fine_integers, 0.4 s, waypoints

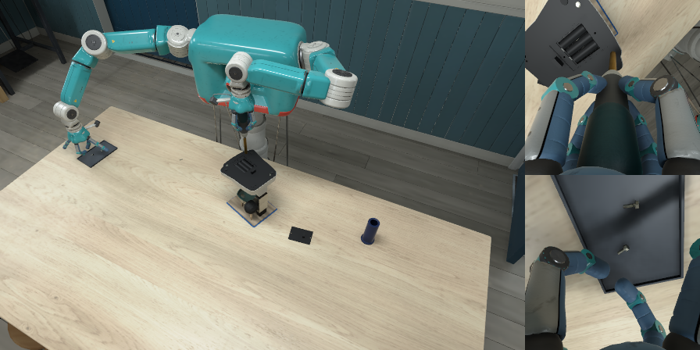R 376 -648 30, 0 0 -100, 98 20 0, 12, tips 0 -13 112, 96 0 109, 0 13 112, -96 0 108. L 366 96 335, 1 0 -100, -34 -94 0, 22, tips 0 17 123, 16 0 123, 0 -19 122, -18 0 122. Base. Camera 1212 430 1079, -64 -21 -74, -29 96 -1
37578,-64828,3016,19869,24305,-32,1221,0,-1281,11156,9578,0,10901,0,1280,11156,-9625,0,10827,36620,9607,33479,-30933,5445,-138,2231,0,1688,12262,1599,0,12272,0,-1883,12193,-1802,0,12185,0,0,0

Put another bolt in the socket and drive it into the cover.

37604,-64822,3012,19871,24309,-40,1250,0,-1360,11147,9615,0,10852,0,1291,11151,-9569,0,10880,36604,9646,32940,-30924,5475,-92,758,0,-403,10978,-1402,-900,10172,0,1316,9999,1089,-900,10305,20,-1,0
